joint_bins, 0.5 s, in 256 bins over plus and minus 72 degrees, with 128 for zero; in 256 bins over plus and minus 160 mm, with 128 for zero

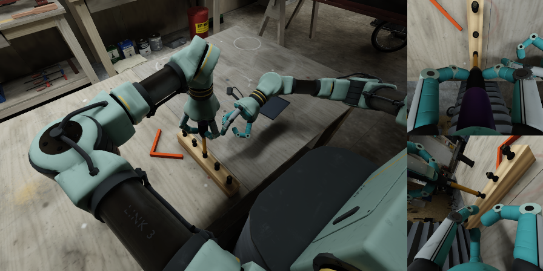R joints 47 45 -59 99 -76 59 -83, 466 -57 127, -1 93 -37, 0 -37 -93, 10, tips 0 0 147, 17 10 109, -16 10 108. L joints 93 18 -88 101 -124 113 -15, 466 31 198, 1 0 -100, 50 -87 0, 25, tips 0 23 132, 17 -10 132, -17 -9 132. Torso joints 337. Base. Camera 151 245 661, 51 -35 -78, -61 -79 -5

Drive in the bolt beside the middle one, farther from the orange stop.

128 129 128 129 128 127 129 17 128 128 128 128 128 128 128 128 128 131 128 129 129 130 130 128 16 128 121 125 122 129 124 135 132 123 128 128 128 128
